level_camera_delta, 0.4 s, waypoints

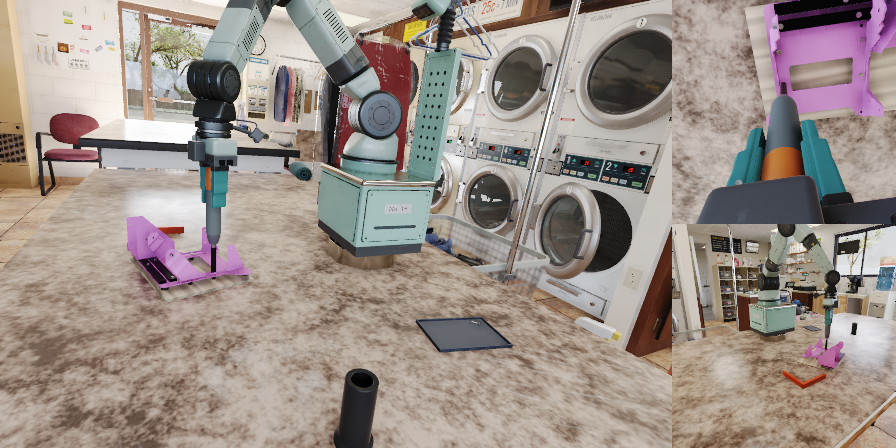R -230 186 727, 0 100 0, -71 0 71, 30. Camera 371, 3 28 96, 99 -10 0

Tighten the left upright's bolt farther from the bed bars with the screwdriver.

R500503502500501500470
